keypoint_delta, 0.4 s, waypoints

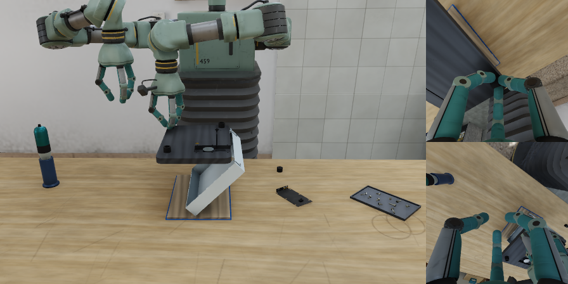R -269 255 1004, 0 100 1, 100 0 -4, 34, tips 0 -25 146, 22 13 147, -22 13 147. L -128 330 975, -1 100 1, -99 -1 15, 11, tips 0 11 142, 14 -4 143, -15 -5 143. Base. Camera 515, 0 37 93, 100 1 0

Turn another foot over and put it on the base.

R500500500i500500500m500500500 L500474500510500498488499502t500499500i491501496m509502496
